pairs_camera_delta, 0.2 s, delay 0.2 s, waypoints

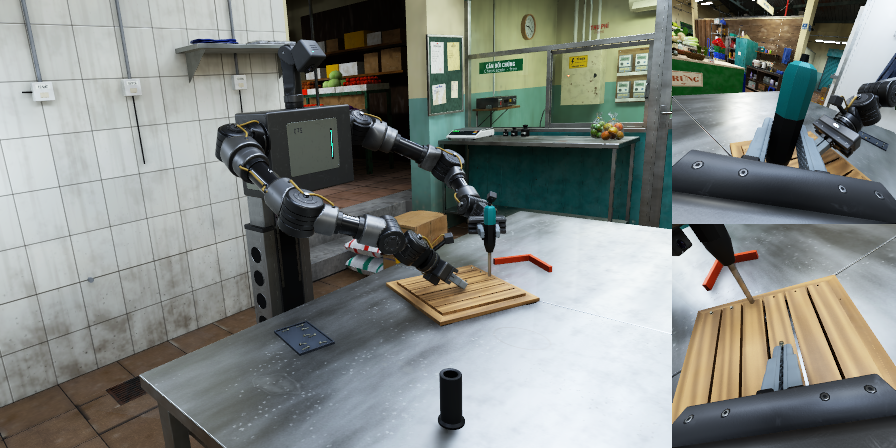R 354 169 1420, 77 50 39, 33 21 -92, 2. L 449 28 1467, -19 26 -95, -98 2 20, 32. Base. Camera 588, -7 -97 -25

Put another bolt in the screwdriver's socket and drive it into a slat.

R: position x=+1 y=+7 z=+2 rotation rx=-0.1 ry=+0.0 rz=+0.1 grip=+1 | L: position x=+1 y=+6 z=+1 rotation rx=+0.0 ry=+0.0 rz=+0.2 grip=-32 | base forward=+0 left=+0 turn_left=+0.1
